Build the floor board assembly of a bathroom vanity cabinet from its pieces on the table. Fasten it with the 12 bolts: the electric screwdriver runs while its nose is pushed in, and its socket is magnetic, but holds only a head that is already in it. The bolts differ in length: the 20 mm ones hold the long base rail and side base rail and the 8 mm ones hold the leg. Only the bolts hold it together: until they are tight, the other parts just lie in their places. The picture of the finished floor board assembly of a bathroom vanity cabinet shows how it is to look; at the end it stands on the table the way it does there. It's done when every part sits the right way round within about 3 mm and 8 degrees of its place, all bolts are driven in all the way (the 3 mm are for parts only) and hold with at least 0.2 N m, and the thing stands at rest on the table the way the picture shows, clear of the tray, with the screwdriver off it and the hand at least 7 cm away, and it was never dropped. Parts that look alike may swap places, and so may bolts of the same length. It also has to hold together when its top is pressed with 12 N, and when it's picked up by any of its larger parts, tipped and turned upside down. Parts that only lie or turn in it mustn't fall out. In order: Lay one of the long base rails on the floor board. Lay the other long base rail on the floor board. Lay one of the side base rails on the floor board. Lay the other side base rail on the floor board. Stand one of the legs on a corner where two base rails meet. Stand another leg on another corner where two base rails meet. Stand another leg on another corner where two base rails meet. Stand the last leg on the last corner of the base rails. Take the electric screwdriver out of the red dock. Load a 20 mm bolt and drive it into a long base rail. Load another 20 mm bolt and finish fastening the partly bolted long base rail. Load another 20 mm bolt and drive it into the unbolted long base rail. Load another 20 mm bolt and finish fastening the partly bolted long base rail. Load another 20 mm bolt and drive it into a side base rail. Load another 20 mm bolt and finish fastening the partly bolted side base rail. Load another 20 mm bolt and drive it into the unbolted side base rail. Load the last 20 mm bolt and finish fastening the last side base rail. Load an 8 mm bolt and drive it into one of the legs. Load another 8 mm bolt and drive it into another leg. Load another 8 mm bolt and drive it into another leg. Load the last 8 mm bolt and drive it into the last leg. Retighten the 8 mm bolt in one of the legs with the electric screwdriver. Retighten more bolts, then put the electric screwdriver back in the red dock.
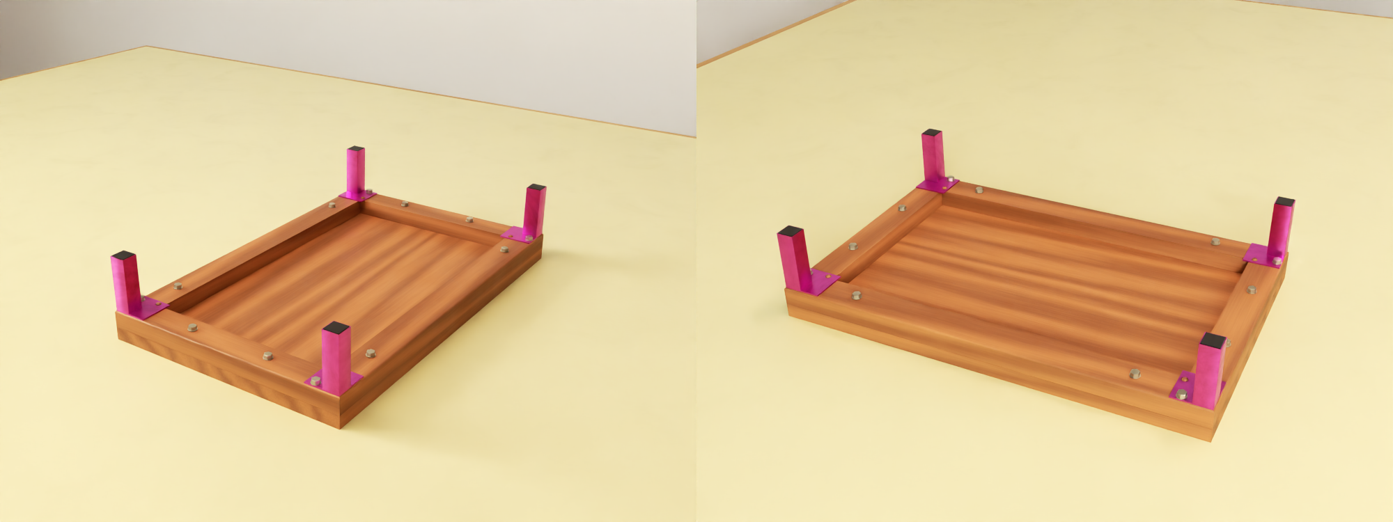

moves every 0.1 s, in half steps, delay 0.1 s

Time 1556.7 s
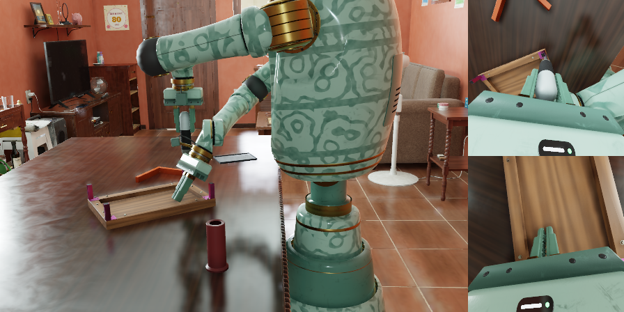C514 R453616575450582471449500586004e514547651 L459573610501600504600499492032e452514538

hold
hold
hold
hold
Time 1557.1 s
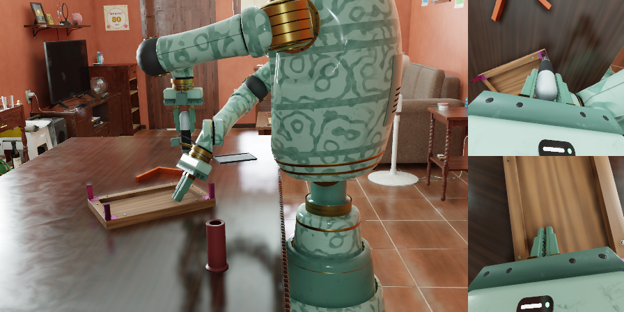C514 R453616575450582471449500586004e514547651 L459573610501600504600499492032e452514538

hold
hold
hold
hold
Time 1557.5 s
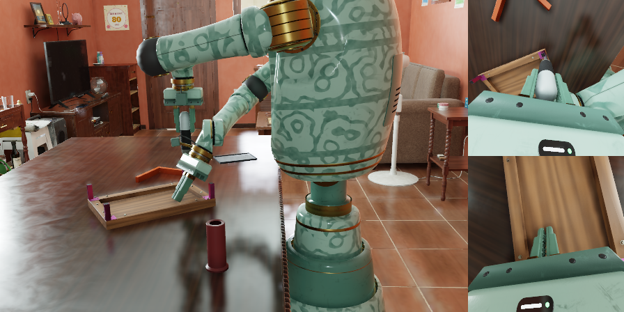C514 R453616575450582471449500586004e514547651 L459573610501600504600499492032e452514538

hold
hold
hold
hold
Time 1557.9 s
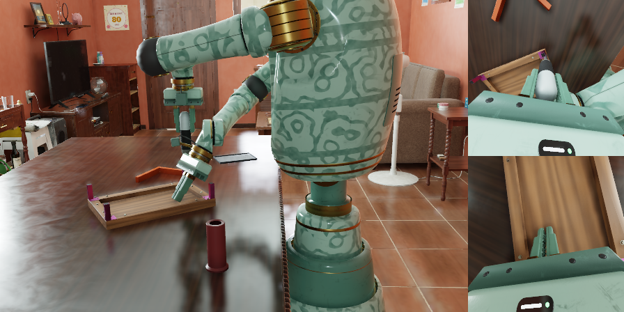C514 R453616575450582471449500586004e514547651 L459573610501600504600499492032e452514538

hold
hold
hold
hold
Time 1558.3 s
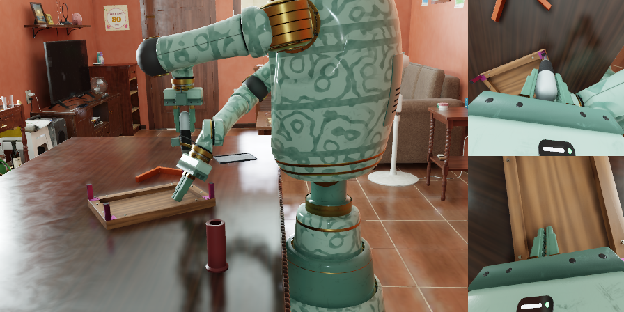C514 R453616575450582471449500586004e514547651 L459573610501600504600499492032e452514538

hold
hold
hold
hold
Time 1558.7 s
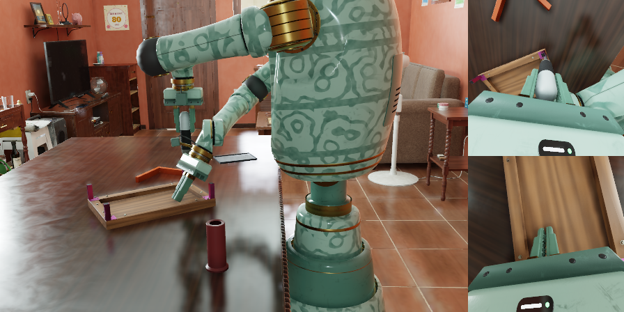C514 R453616575450582471449500586004e514547651 L459573610501600504600499492032e452514538

hold
hold
hold
hold
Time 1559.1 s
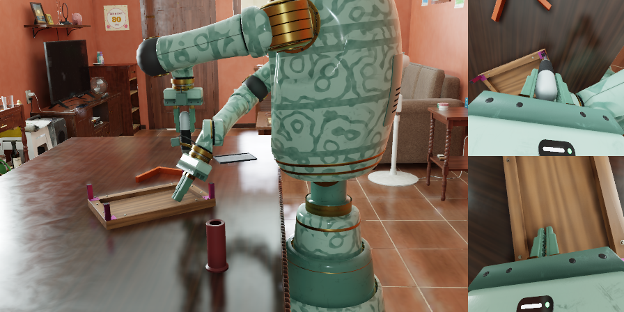C514 R453616575450582471449500586004e514547651 L459573610501600504600499492032e452514538

hold
hold
hold
hold
